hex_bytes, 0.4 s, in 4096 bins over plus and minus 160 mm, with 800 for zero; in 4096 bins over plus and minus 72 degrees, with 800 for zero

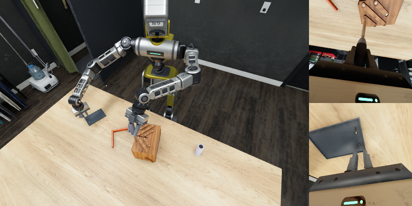R -577 962 658, -8 99 10, -78 0 -63, 17. L -140 703 372, -31 83 -45, 83 0 -56, 29. Base. Camera 1000, -3 78 62, 100 3 0

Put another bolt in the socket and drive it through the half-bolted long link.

806805822800800800D8E800800800800800800D29800800800
